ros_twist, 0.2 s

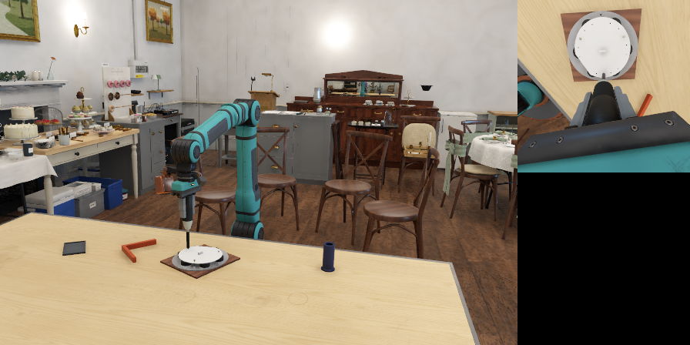R 560 -298 165, 1 0 -100, 77 -64 0, 38. Base. Camera 2100 -322 671, -96 17 -23, 18 98 2

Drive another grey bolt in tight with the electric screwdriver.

twist: {linear: {x: 0.001, y: 0.000, z: -0.009}, angular: {x: 0.00, y: 0.00, z: 0.00}}
gripper: {position: 0.028}
cmd_vel: {linear: {x: 0.000, y: 0.000}, angular: {z: 0.00}}
